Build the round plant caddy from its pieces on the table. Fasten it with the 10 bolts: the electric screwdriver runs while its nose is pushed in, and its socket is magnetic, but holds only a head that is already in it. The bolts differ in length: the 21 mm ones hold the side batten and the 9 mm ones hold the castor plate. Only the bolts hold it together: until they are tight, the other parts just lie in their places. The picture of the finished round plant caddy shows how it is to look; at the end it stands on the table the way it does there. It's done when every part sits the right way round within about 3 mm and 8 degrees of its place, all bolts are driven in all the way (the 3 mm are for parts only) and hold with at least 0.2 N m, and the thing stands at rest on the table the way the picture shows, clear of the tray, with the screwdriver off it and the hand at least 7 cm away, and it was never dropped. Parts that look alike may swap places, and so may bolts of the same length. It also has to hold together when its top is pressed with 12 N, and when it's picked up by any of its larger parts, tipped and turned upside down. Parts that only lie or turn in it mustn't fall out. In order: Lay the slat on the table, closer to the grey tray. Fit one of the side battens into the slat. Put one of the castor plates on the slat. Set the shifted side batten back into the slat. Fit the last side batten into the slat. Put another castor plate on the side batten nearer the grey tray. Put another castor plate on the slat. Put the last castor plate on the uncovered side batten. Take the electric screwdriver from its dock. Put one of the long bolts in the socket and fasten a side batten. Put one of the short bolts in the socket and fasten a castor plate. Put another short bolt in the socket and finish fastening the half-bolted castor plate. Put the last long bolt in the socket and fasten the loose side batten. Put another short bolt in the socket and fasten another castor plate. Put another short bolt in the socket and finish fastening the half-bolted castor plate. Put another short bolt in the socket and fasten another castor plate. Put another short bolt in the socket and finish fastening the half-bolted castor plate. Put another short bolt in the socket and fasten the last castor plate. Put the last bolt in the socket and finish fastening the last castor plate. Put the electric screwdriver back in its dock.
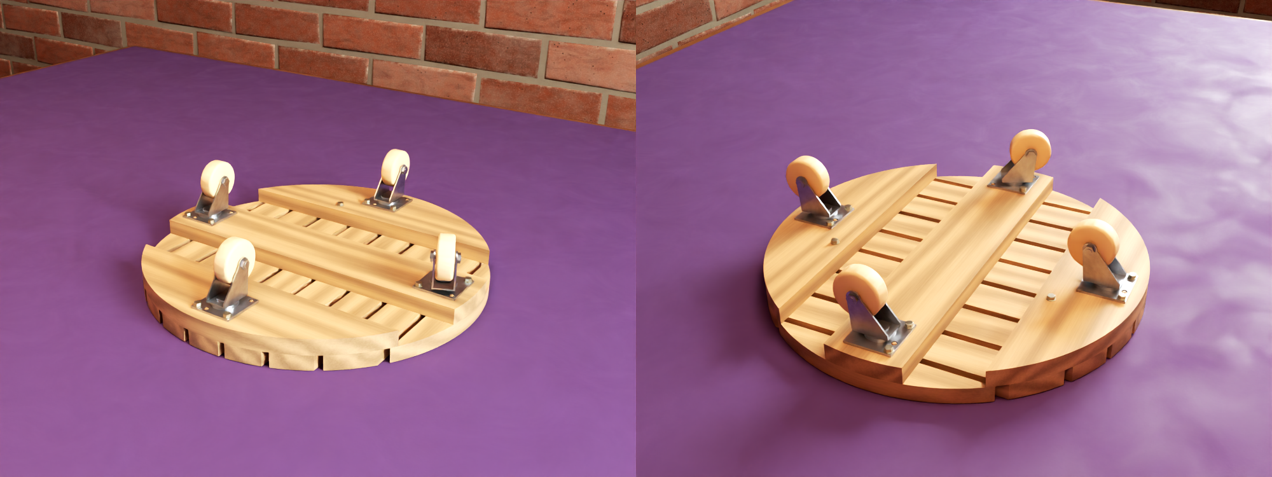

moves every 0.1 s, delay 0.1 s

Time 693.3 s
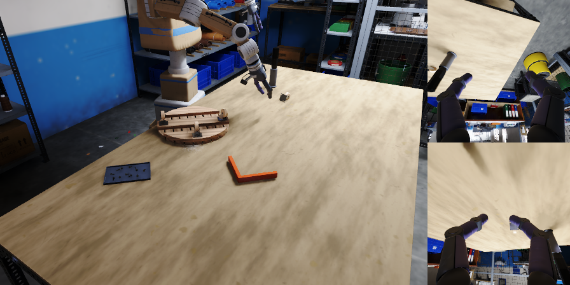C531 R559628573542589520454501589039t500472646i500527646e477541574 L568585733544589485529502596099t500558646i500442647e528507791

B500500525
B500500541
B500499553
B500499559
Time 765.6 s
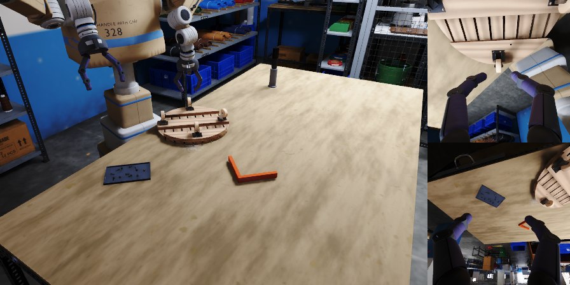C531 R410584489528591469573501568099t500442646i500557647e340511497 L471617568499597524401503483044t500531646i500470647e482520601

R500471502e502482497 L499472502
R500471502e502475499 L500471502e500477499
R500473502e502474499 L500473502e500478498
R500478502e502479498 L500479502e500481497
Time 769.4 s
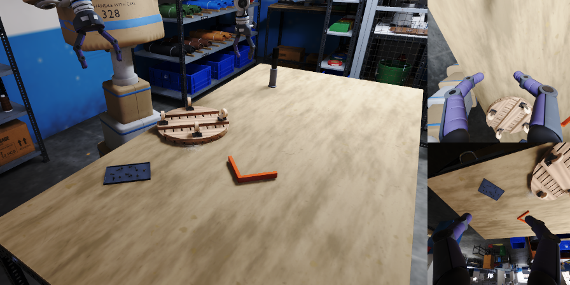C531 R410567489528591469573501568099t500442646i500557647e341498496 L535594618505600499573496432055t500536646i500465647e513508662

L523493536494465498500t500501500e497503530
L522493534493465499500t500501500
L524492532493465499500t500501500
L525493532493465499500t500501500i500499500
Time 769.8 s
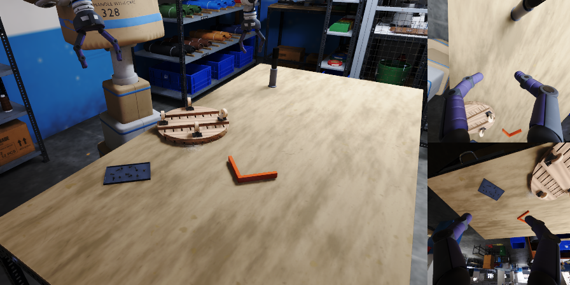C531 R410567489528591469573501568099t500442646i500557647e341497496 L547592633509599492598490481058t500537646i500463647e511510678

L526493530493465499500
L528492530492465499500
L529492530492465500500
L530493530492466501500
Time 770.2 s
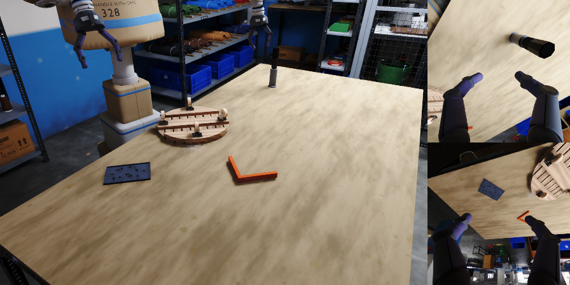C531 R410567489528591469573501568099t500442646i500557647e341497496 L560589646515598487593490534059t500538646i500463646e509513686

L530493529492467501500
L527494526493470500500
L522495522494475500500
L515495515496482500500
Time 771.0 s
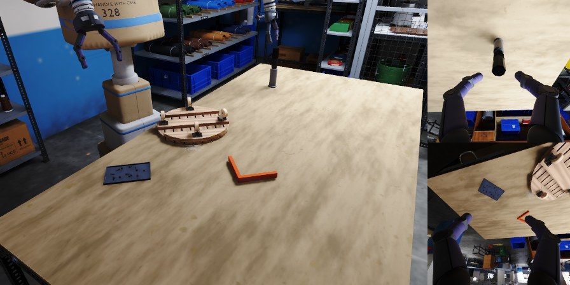C531 R410567489528591468573501568099t500442646i500557647e341497496 L578587662522596483554502584059t500538646i500463646e511513681

hold
hold
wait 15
L498500500499502500500
L499504500499504500500
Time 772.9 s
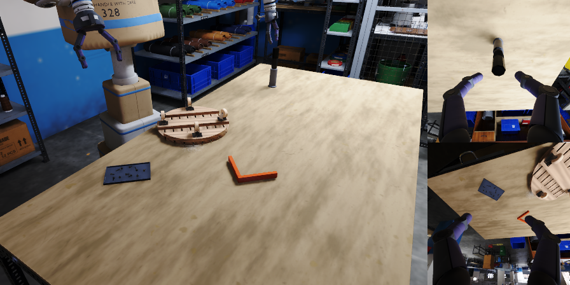C531 R410567489528591468573501568099t500442646i500557647e341497496 L578587662523596483554502584059t500538646i500463646e511513681

L499508501500506500500
L500512501501509500500
L501516500500512499500
L502519500500513499500e503510488
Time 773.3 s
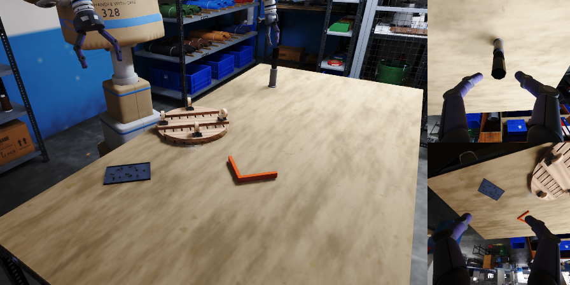C531 R410567489528591468573501568099t500442646i500557647e341497496 L578591662520596481561502579059t500538646i500462646e512515679

L502520500500512500500
L501520499500510500500
L501521498500508499500
L501520498500505499500
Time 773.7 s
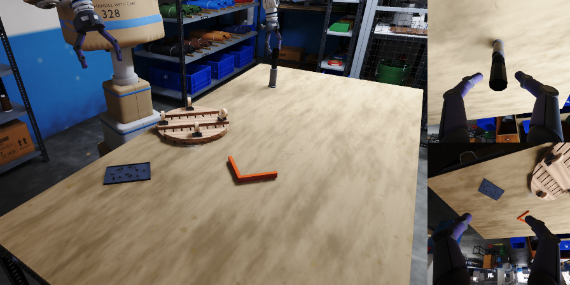C531 R410567489528591468573501568099t500442646i500557647e341498496 L580600662516596478575503566059t500538646i500462646e513520673

L501518498
L501516498
L501513497
L500509498
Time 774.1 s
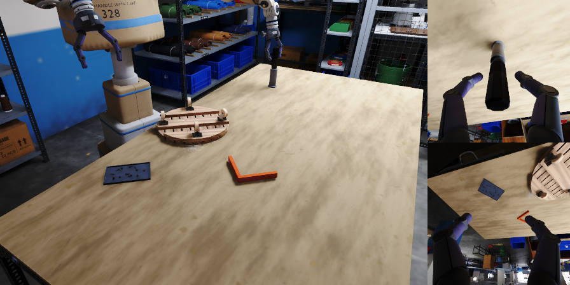C531 R410567489528591468573501568099t500442646i500557647e341497496 L581610661516596477578502563059t500538646i500462646e514527668

L499506499
L498504500
hold
hold
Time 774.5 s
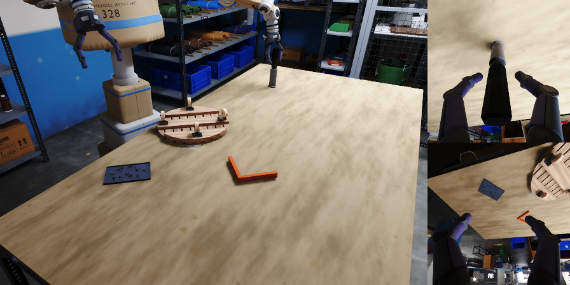C531 R410567489528591468573501568099t500442646i500557647e341497496 L582614660516596477578502563059t500538646i500462646e514531666

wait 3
Lt500494500i500506500
Lt500488500i500512500
Lt500488500i500512500
Lt500488500i500512500
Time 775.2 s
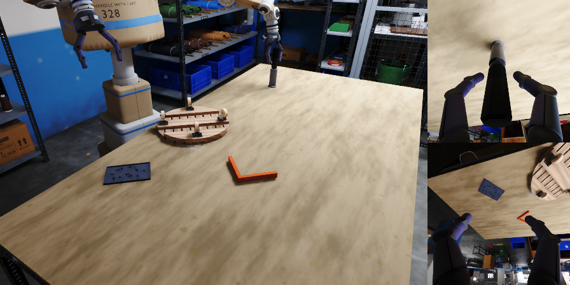C531 R410567489528591468573501568099t500442646i500557647e341497496 L582614660516596477577502563049t500532646i500467647e514531666

Lt500488500i500512500
Lt500498499i500504499
Lt500490495i500520492
Lt500477488i500538480
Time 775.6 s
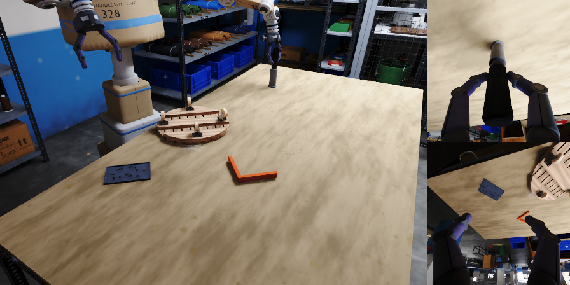C531 R410567489528591468573501568099t500442646i500557647e341497496 L582614660516596477577502563030t500522646i500475648e514531666

Lt500469483i500545472
Li500544474
Lt500468484i500545473
Lt500469484
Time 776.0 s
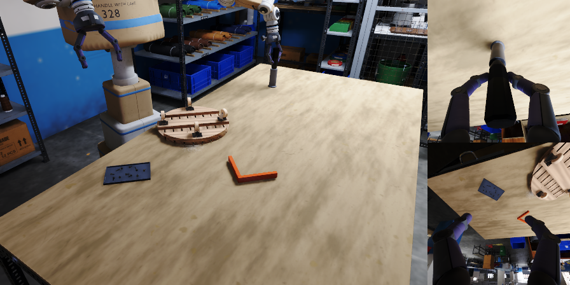C531 R410567489528591468573501568099t500442646i500557647e341497496 L582614660516596477577502563026t500520644i500478645e514531666

hold
Li500546472
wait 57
Lt500470485
hold
hold
hold
hold
hold
hold
hold
hold
hold
R500501501t500499500i500502500 L498496500
R502506501501500501500 L498494500
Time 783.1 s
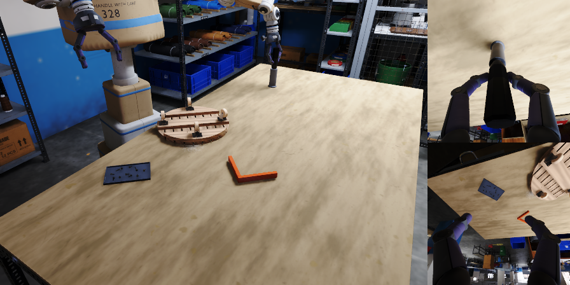C531 R410567489528591468573501568099t500442646i500557647e341497496 L582614660516596477577502563026t500520644i500478645e514531666

R505513501503500503500t500497500i500503500e512499501 L497491501
R509521501505500504500e518496503 L497487501
R514530503507500506500t500495500i500505500e527497504 L497479500
R517538505509500507500e536504504 L497472499
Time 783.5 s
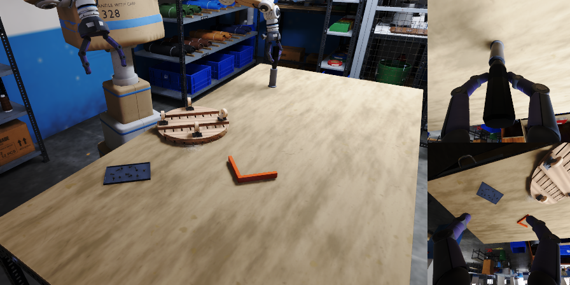C531 R413573490524593472573501568104t500439646i500560647e346497497 L582611660516596477577502563026t500520644i500478646e514529667

R518543506510500508500t500495500i500506500 L497467500
R519545506511500509500 L497461499
R517542507510500508500t500497500i500503500 L495458498
R513534507509500507500 L493458496499500500500
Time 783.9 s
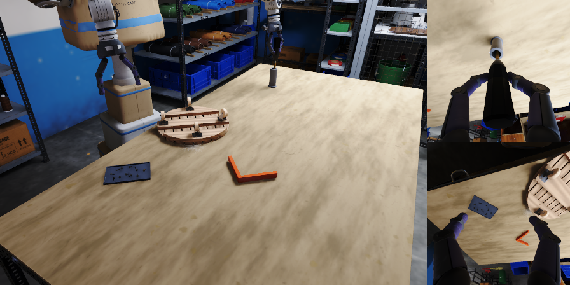C531 R421592492511599487573501568116t500433646i500566647e362503499 L582598660516596477577502563026t500520644i500478646e514521667

R509524505506500505500i500501500 L488463492498500501500
R506516504504500503500 L482469486498500502500
R502508502502500501500 L476478479497500504500
R500502501 L470485473495500505500
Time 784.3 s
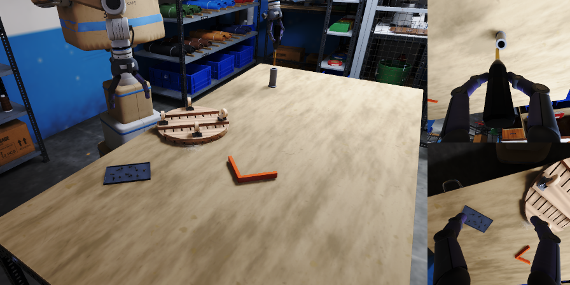C531 R426604495502600497573501568120t500432646i500568647e374511502 L579583657516596475577504563026t500520644i500478646e513512668

L466489467494501505500
R498498501500500500500 L465492464494501505500e495498521
L463496461493500506500
L462497459493500507500e497500509
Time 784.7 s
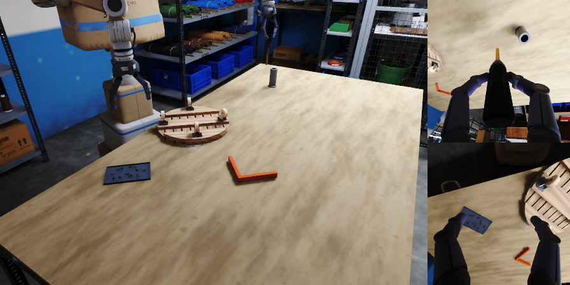C531 R426605495501600498573501568120t500432646i500568647e375512503 L567579643509594468577513562026t500520644i500478646e510509680

L462496461493500507500
L462494460492501508500
L462493461492501508500
L463493461493500507500
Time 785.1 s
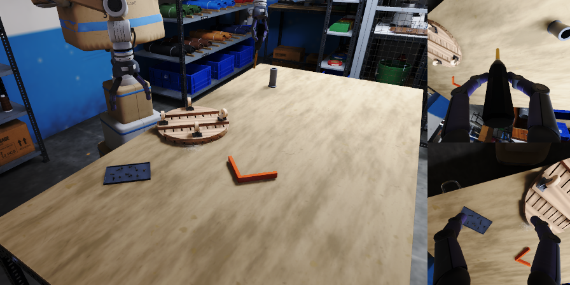C531 R426605495501600498573501568120t500432646i500568647e375512503 L552578625501591459575527560026t500520644i500478646e509511684

L462492461493500507500
L462491462493501507500e502499494
L464491462493501507500
L465491461493500508500
